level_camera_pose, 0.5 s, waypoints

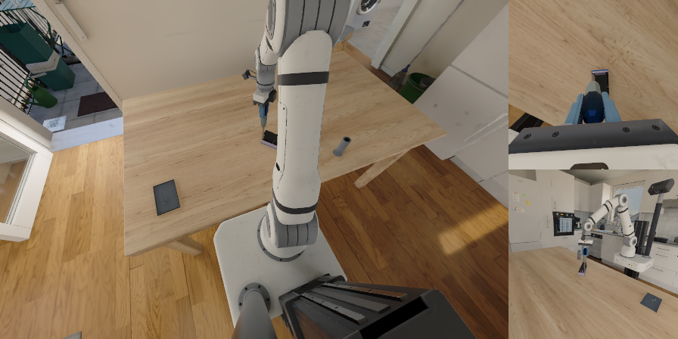R 43 537 613, 2 100 -1, 48 0 88, 29. Base. Camera 1504, 0 86 51, 100 0 0
R511634403502600499548500588029 B500500500

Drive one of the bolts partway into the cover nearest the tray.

R512634404501600499548500588000
